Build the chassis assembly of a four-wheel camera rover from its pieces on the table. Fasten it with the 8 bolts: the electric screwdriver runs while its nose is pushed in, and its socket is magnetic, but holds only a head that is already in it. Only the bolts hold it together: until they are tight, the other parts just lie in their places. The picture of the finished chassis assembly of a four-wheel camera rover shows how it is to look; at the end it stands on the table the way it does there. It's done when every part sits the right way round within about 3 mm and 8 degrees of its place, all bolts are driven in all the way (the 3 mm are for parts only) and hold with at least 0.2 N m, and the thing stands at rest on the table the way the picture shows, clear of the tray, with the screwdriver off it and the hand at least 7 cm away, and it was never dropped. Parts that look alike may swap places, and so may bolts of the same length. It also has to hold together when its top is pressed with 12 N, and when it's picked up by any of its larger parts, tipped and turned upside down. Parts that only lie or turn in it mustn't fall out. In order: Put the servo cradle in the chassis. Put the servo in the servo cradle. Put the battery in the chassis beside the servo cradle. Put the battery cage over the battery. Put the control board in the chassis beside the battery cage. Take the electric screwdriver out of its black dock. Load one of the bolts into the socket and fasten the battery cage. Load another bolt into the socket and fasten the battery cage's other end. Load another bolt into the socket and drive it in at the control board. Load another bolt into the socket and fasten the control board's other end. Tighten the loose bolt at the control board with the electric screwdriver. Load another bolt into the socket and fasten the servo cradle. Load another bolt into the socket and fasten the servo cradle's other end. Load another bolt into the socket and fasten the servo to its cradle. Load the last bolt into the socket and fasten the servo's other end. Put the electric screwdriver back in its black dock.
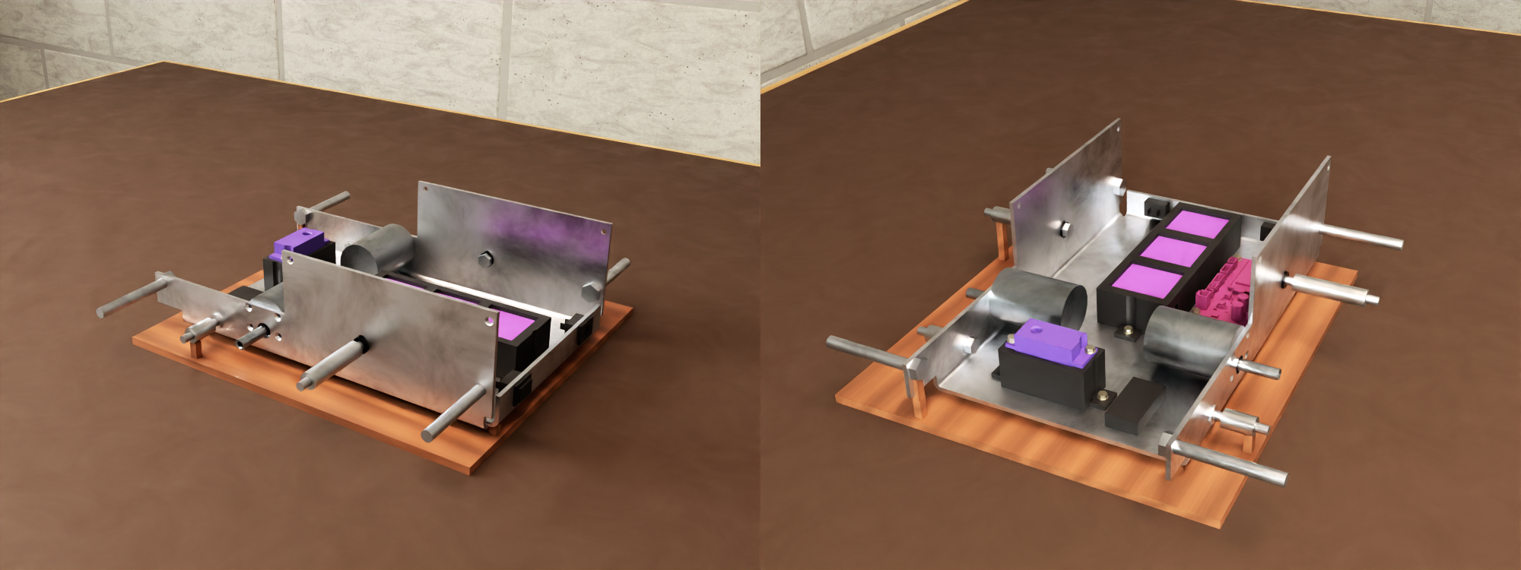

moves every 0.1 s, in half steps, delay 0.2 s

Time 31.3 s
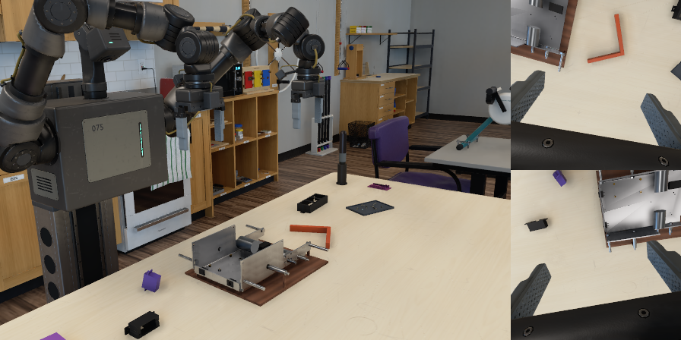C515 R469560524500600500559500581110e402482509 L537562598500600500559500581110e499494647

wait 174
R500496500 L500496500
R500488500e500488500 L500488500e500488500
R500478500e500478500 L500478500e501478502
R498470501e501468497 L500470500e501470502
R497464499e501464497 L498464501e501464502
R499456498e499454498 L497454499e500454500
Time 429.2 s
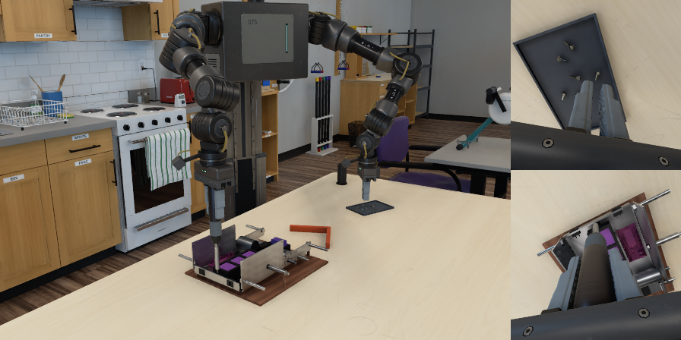C515 R475606529500600500441500581030e452509580 L599646677499600500501500600009e637530699

hold
hold
hold
hold
hold
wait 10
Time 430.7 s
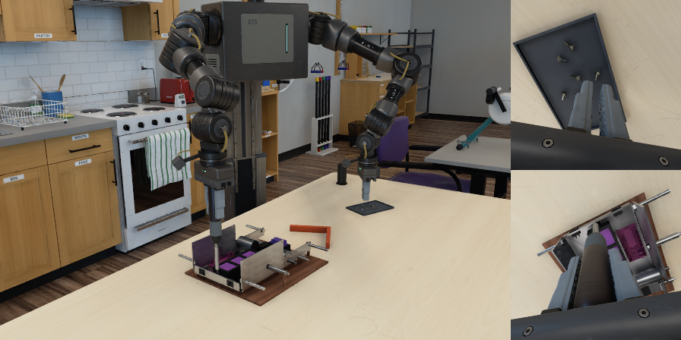C515 R475606529500600500441500581030e452509580 L599646677499600500501500600009e637530699

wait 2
R498498501 L500502500
R499504503 L500510500
R502510503 L501516502
R504510507 L503520501
R504506507 L503520501
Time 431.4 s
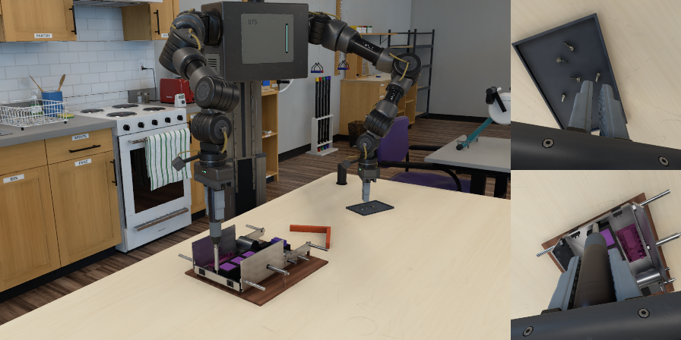C515 R475607529500600500441500581030e452509580 L599647676499600500501500600009e636530699

R503504505 L503516501
R501506502 L500514500
R500508500 L500510500
R500506500 L501508502502500499491
R500504500
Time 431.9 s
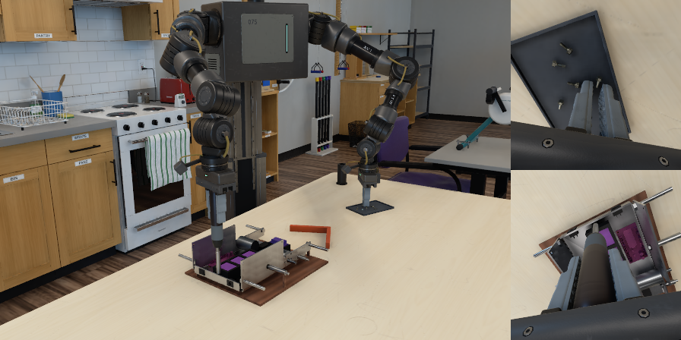C515 R475609530500600500441501581030e452511581 L600652676499600500501500600009e635534699

hold
R498500501
hold
R500498500
L499502503500500500500
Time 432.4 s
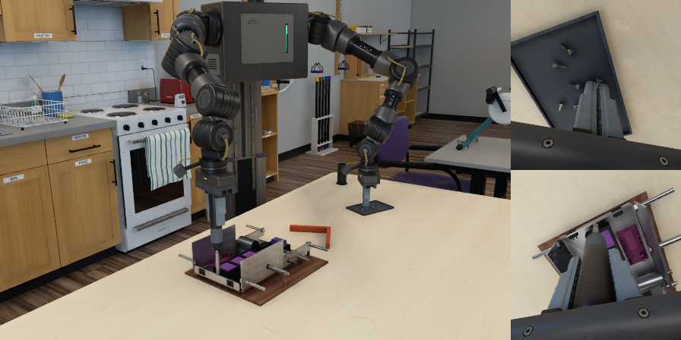C515 R475611530501600500441500581030e453513581 L600652676500600500501500600002e634534698

R503498501
R504500502
R501500502
hold
R498496501
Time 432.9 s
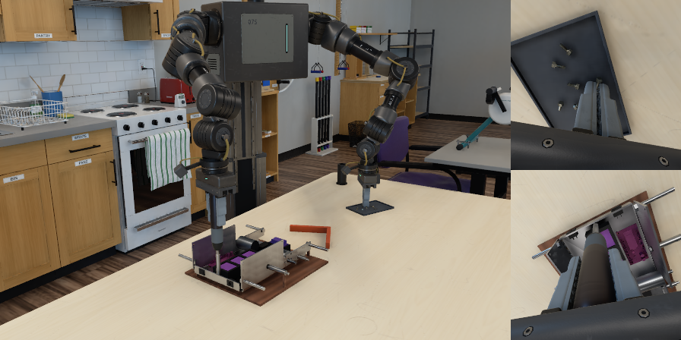C515 R476611530500600500441501581030e454513581 L600652676500600500501500600002e634534698

R498496501
R500498500501500502500
hold
R501500502
hold
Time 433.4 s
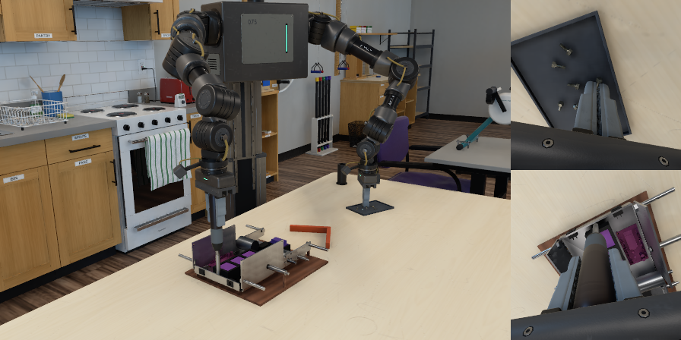C515 R475611530501600500441500581030e454513581 L600652676500600500501500600002e634534698

hold
hold
hold
hold
hold
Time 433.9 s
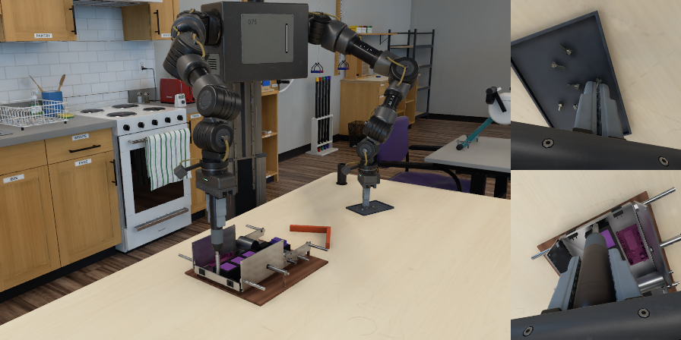C515 R475611530500600500441500581030e454513581 L600652676500600500501500600002e634534698

hold
hold
hold
hold
hold
hold
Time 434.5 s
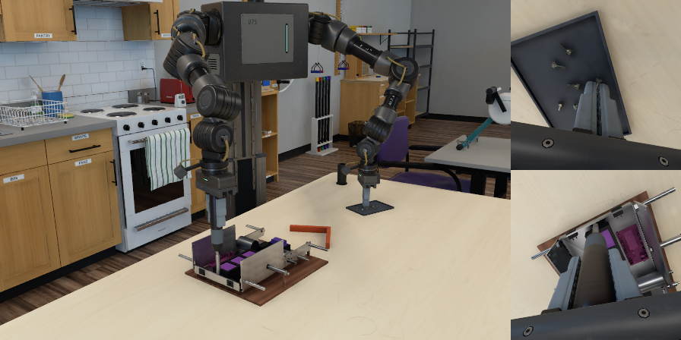C515 R475611530500600500441500581030e454513581 L600652676500600500501500600002e634534698

hold
hold
hold
hold
hold
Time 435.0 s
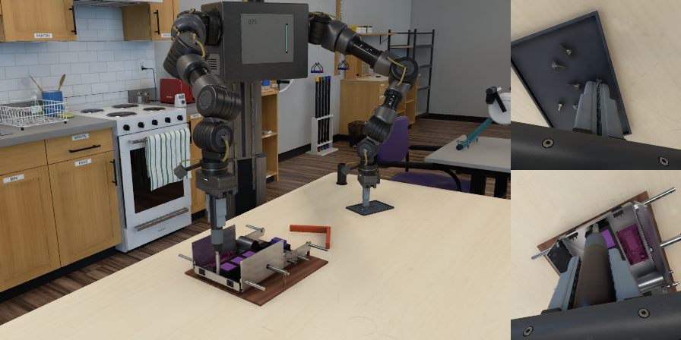C515 R475611530500600500441500581030e454513581 L600652676500600500501500600002e634534698

hold
hold
hold
hold
hold
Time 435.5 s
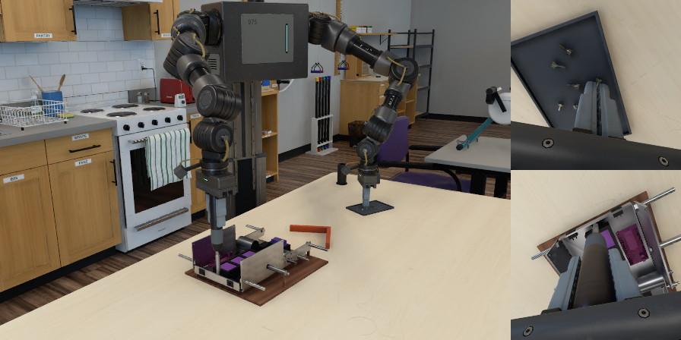C515 R475611530500600500441500581030e454513581 L600652676500600500501500600002e634534698

hold
hold
hold
hold
hold
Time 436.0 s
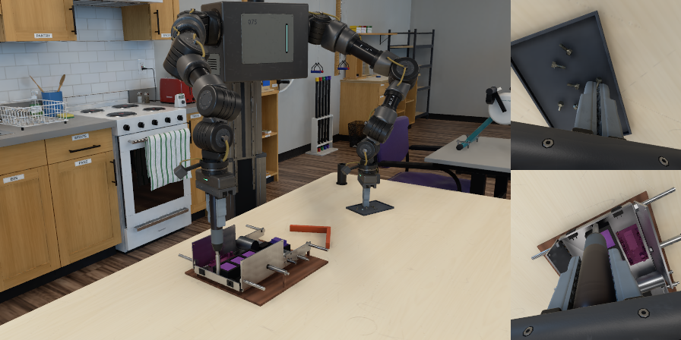C515 R475611530500600500441500581030e454513581 L600652676500600500501500600002e634534698

hold
hold
hold
hold
hold
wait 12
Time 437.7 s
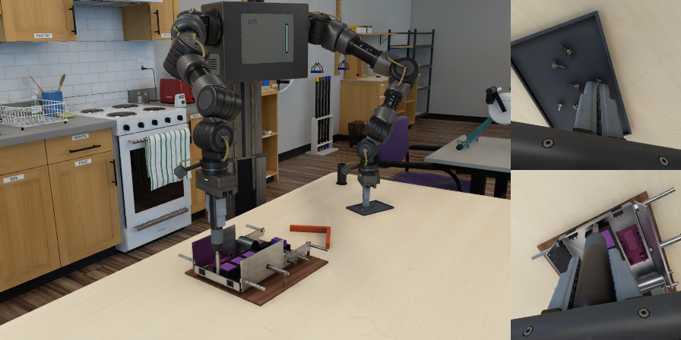C515 R475611530500600500441500581030e454513581 L600652676500600500501500600002e634534698

R501498502 L501498502
R501502502 L499486503
R500504500 L496468498498498501500
R500506500 L493450492497496502500
R500508500 L485442479494492506500
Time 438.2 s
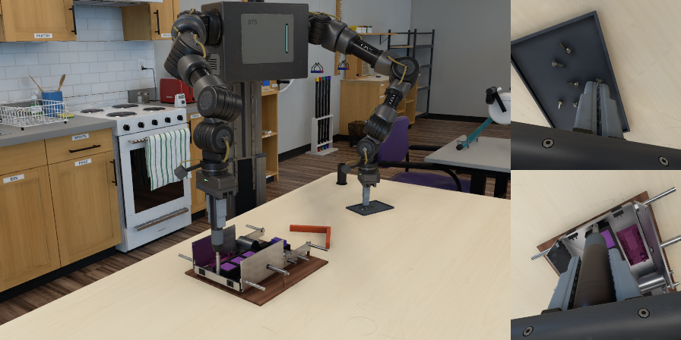C515 R476612530500600500441500581030e455514582 L600650676500600500501500600002e635533699

R499510503 L468442458488484512500
R498510501 L452454440484478516500
L441468428480474521500
L436480424479472524500
L437488426480470526500
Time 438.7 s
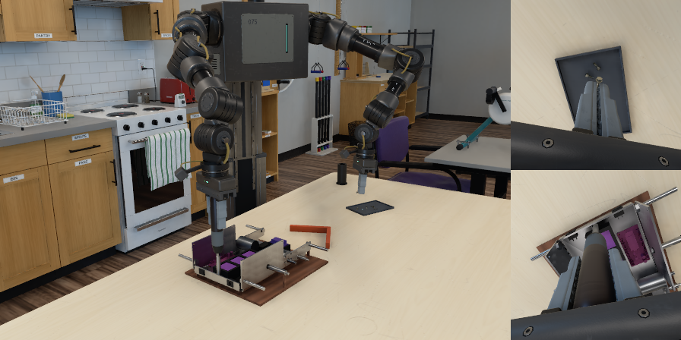C515 R476613530500600500441500581030e457515582 L592637666491599490487509599002e639527700

L440490426481472527500
L438490428481472527500
R498508501 L438490428482472529500
L440490426483472531500
L440488426485474533500
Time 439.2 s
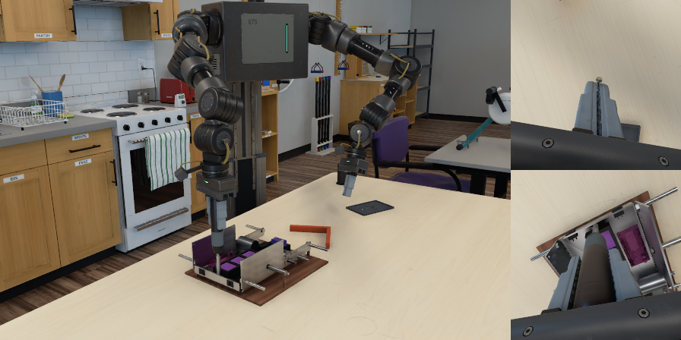C515 R476613530500600500441500581030e457515582 L575633647473591469458518589002e636533701

R500508500 L440488426485476533500
L444490429485478533500
L446490432487478533500
L451492438490480529500
L456494445492484526500
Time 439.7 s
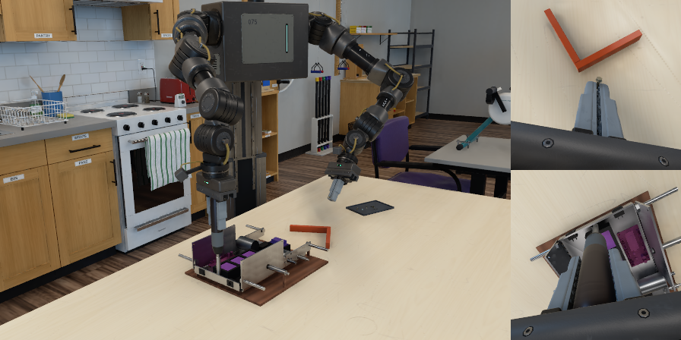C515 R476613530500600500441500581030e458516582 L559630628458576450435513575002e629543700

L462494455493488520500
R499508503 L470494465494490517500
L476496472495492515500
L486498480497496511500
R500508500 L490498487499498505500
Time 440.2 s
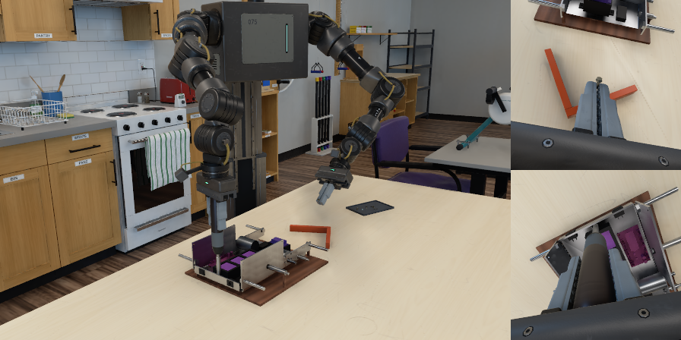C515 R476613530500600500441500581030e457516582 L549628616450563440424502565002e621552698

L496500493
hold
R499508503
hold
hold
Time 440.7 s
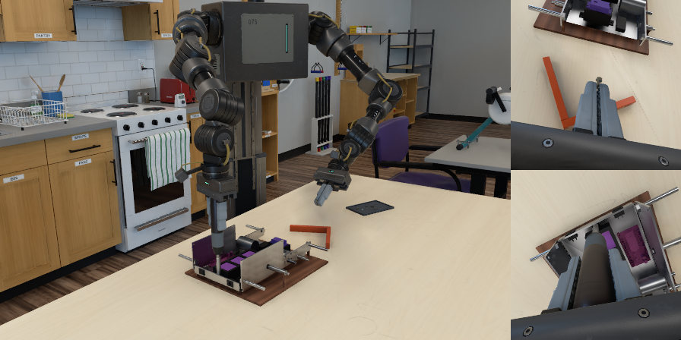C515 R476613530500600500441500581030e458516582 L548628614449560439423500564002e618554698

hold
hold
hold
R498508501
hold
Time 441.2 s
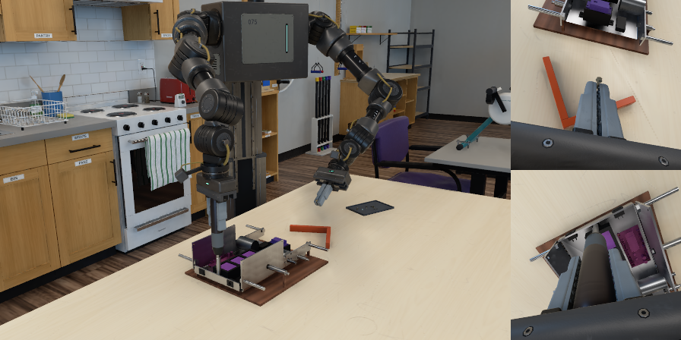C515 R476614530500600500441500581030e457516582 L547628614449560439423500564002e618554698

hold
hold
R498508501
R498508501
hold
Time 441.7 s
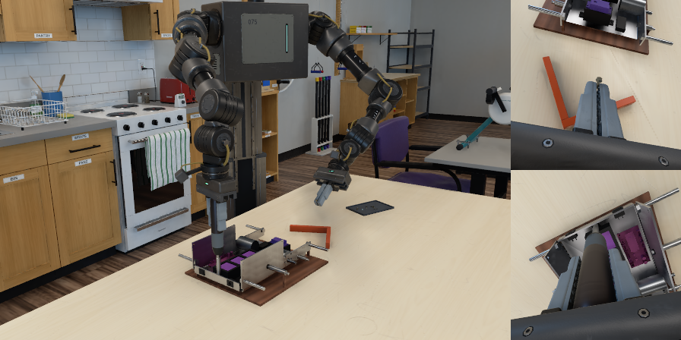C515 R476614530500600500440500580030e458516582 L548628614449560439423500564002e618554698

hold
hold
hold
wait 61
R498502501
R498488501
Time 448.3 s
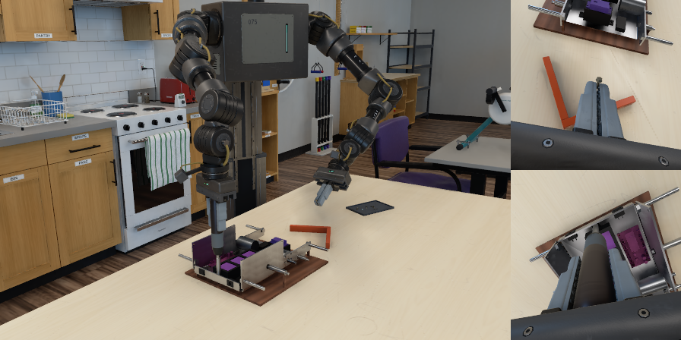C515 R476614530500600500441500581030e458516583 L548628614449560439423500564002e618554698

R498468501
R498442501
R499416503
R499400505
R507398512502500499500
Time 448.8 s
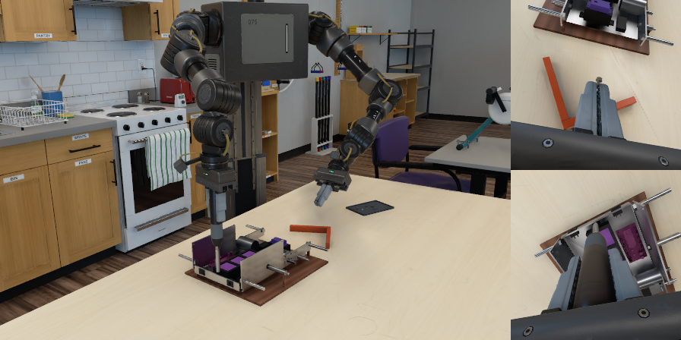C515 R475606530500600500441500581030e453511581 L547628613449560439423500564002e618554698

R523410526505500497500e467438496
R538436545507500496500 Le500496496
R552464560510500494500
R561484566509500492500e493484500
R560500569511500491500 Le498502501
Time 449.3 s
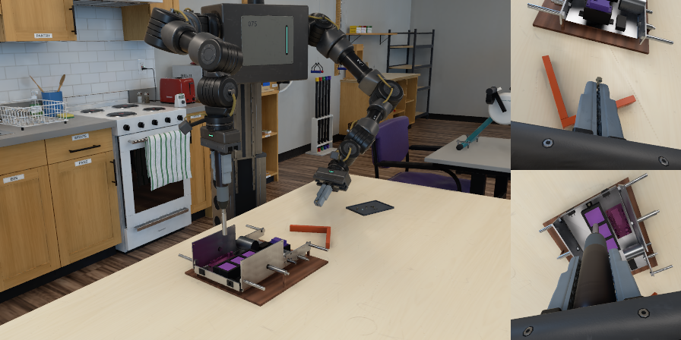C515 R481584537502600503441499581030e443495579 L547628613449560439423500564002e619554698

R563496570511500491500
R564496571511500491500
R559504575511500491500
R559500572511500491500 L500498500
R559500572509500492500
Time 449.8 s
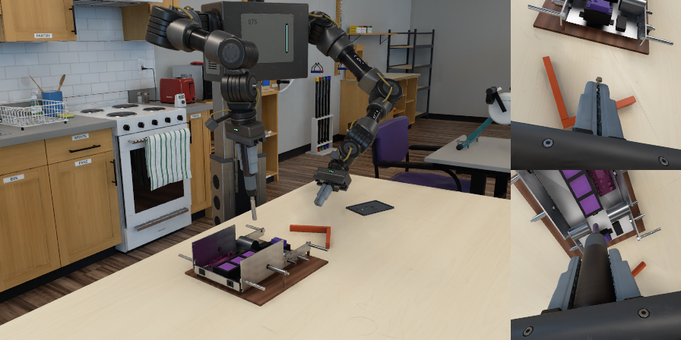C515 R497584555510599512441496580030e443493579 L547628614449560439423500564002e618553697

R560500574509500492500
R560502574511500491500
R561500571511500491500
R560500569511500491500
R558500570509500492500
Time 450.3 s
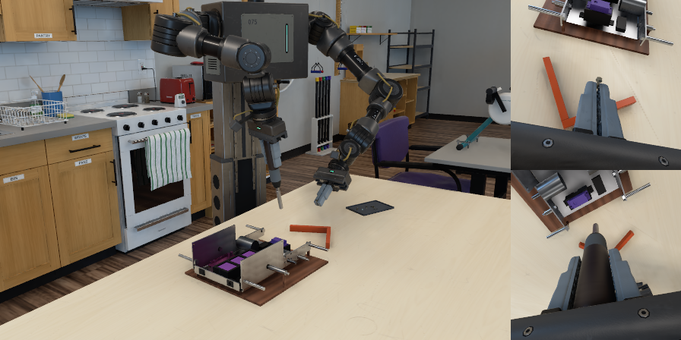C515 R513585574517596521440493580030e446498579 L548628614449560439423500564002e618553697

R556502571509500492500
R553502569509500492500
R549504562509500492500
R543504549508500493500
R535510542507500496500
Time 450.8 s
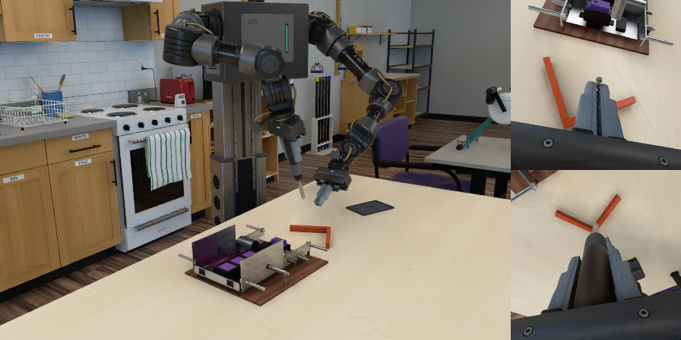C515 R529586592524593529440490579030e453504580 L548628614449560439423500564002e618553697

R528514532505500497500
R521516523
R512514512
R503510505
R501504502
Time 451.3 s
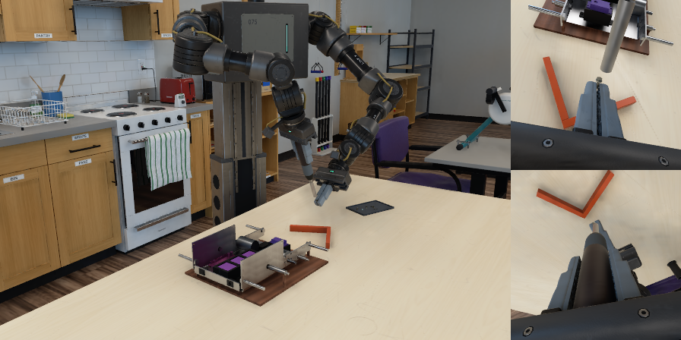C515 R537589601527591533440489579030e459510581 L548628614449560439423500564002e618553697

hold
hold
hold
R498498501499500498500
hold
hold
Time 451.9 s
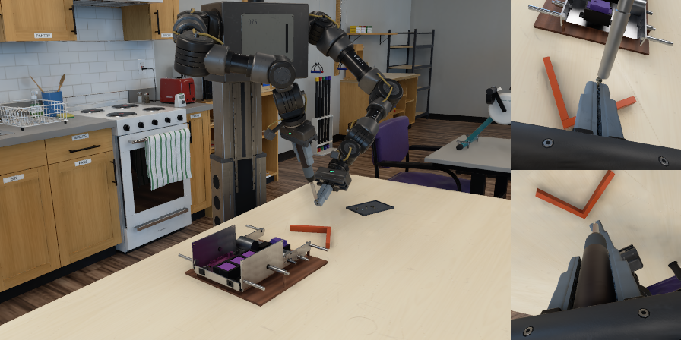C515 R537591601527591533440489579030e459511581 L548628614449560439423500564002e618553697

hold
L501498502
hold
hold
hold
hold
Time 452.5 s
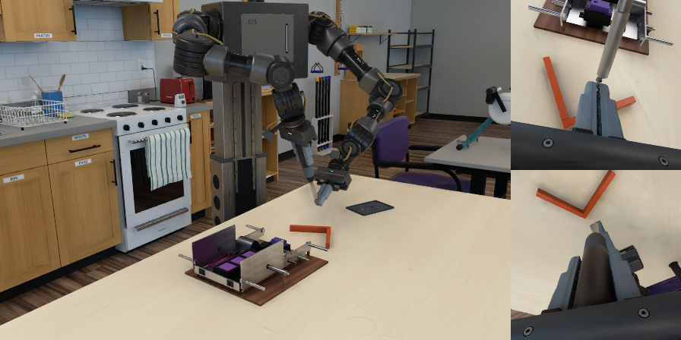C515 R537591601527591533440490579030e459511581 L548628614449560439423500564002e619553697

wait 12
L498496501
L497492502
L496490500
L497492499
hold
L497498499
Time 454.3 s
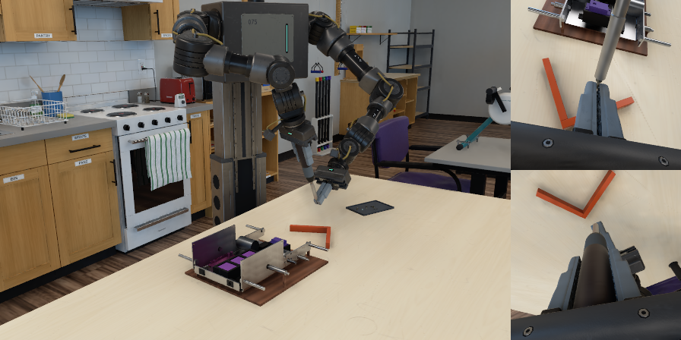C515 R537591601527591533440490579030e459511581 L547627614449560439423500564002e619553697

L499498498
L501498497
hold
L503498501
L501496502
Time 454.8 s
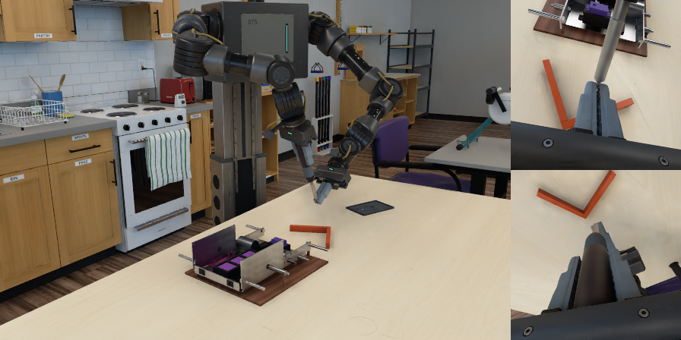C515 R537590601527591532440490579030e459511581 L547626613449561439423500564002e619552697

L500496504
L498498504
L497498502
R500500500500500500500 L497498499
L498496497
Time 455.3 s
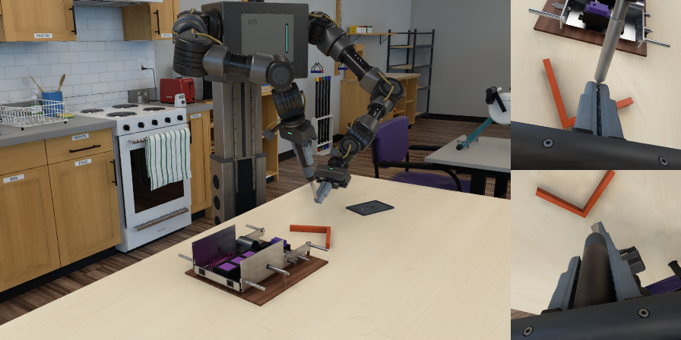C515 R537590601527590533440489579030e458511581 L547626614449561439423500564002e619552697

R500500500494482494500e504490500
R501500502487454482500
R501500502480430475500
R500500504474414469500
R501500502473410467500 L499496498
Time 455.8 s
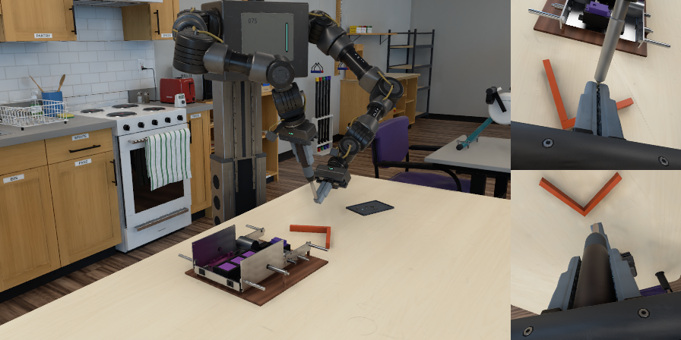C515 R537590601527590533423499564030e459509581 L547626614449561439423500564002e619552697

R501500502473412467500e507476496
R501500502478422471500
R500500504482438478500
R499500503491468489500 L500498500
R499500503499498498500
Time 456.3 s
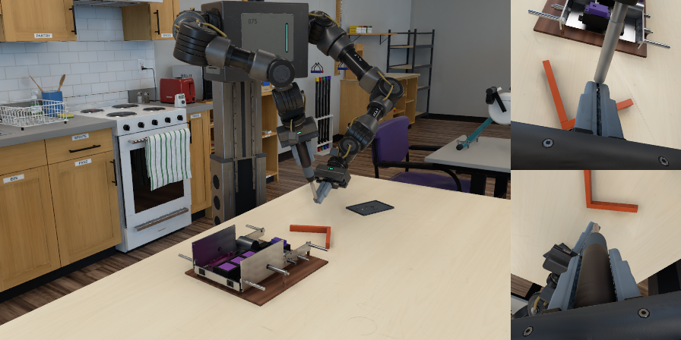C515 R537590601526591533405531492030e461504580 L547626613449561439423500564001e619552697

R500500500504510502500 L499496498
R500500500504508502500
hold
hold
hold
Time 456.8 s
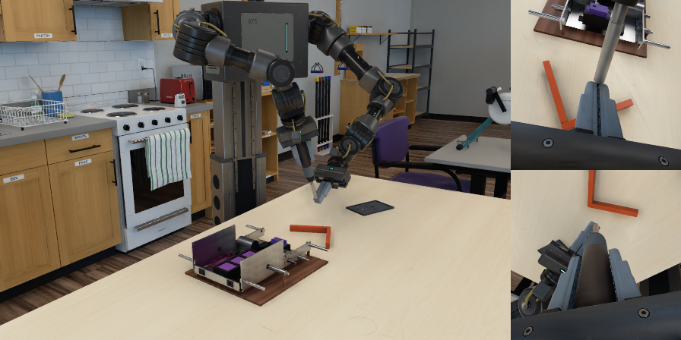C515 R537590601527591533406532488030e461503580 L547626613449561439423500564001e619552697

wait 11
L501502502
L501504502
L502506503
hold
hold
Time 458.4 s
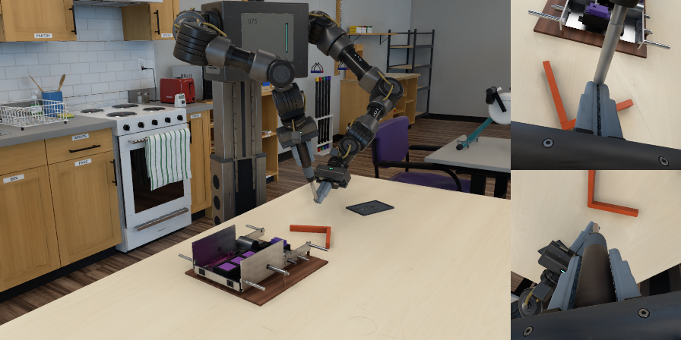C515 R537591601527591532406532488030e461504580 L547626613449560439423500564001e619552697

L501502502
hold
L501502502500500500500
hold
hold
L500502500502500499514
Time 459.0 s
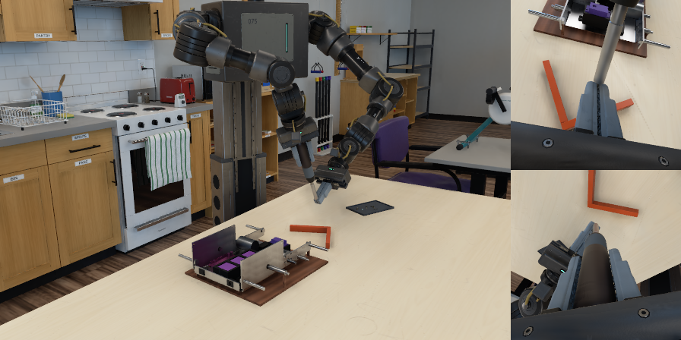C515 R537591602527591532406532488030e461504580 L547626613449560439423500564001e619552697

L498502501502500499509
hold
hold
hold
hold
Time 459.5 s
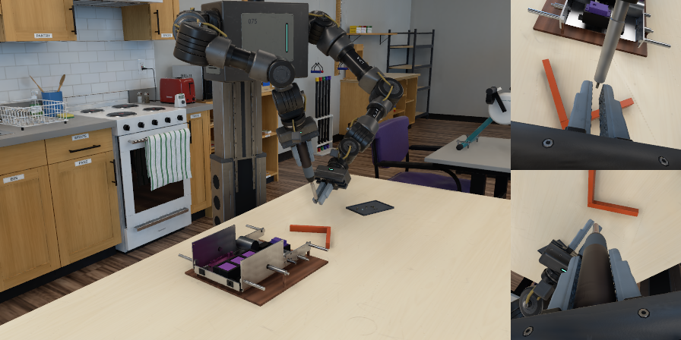C515 R537591602527591533406532488030e461504580 L547626613449560439423500564010e619552697

hold
R496488498 L506494506
R493476492 L514488515499500498500
R482470481498500501500 L525490527501504490500
R468472470497500502500 L535498535502508480500
R455480457493500504500 L549506543504512467500
R444488449492500507500 L559514551507516461500
